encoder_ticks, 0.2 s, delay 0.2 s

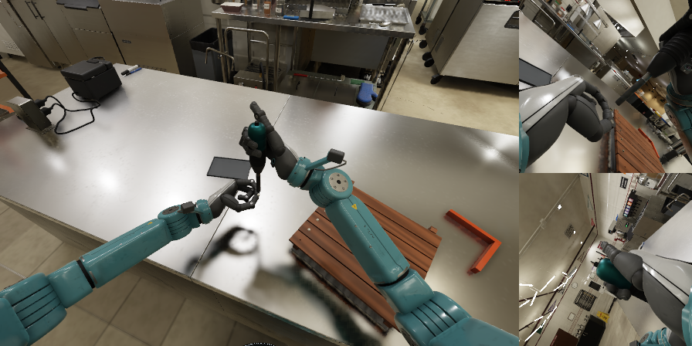R joints 28 11 -30 98 -67 33 -157, 478 52 323, -27 88 39, 96 29 0, 0, tips 66 96 78, 20 29 79, 5 25 65. L joints 36 29 -58 78 -20 26 146, 489 -4 116, -19 -98 -3, -98 19 0, 0, tips 20 -41 106, 21 -53 107, 6 -45 63. Torso joints 298. Base. Head 0 48. Camera 151 0 591, 67 0 -74, 0 -100 0
2366,2171,1711,3163,1286,2426,263,0,66,96,78,20,29,79,5,25,65,2459,2377,1385,2940,1824,2349,3708,0,20,-41,106,21,-53,107,6,-45,63,298,0,0,2048,2047,2595

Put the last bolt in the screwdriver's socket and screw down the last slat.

2365,2173,1710,3165,1284,2426,263,0,65,96,80,21,29,69,5,29,60,2458,2377,1385,2940,1824,2349,3707,0,20,-48,102,21,-46,103,6,-45,64,298,0,0,2048,2047,2595
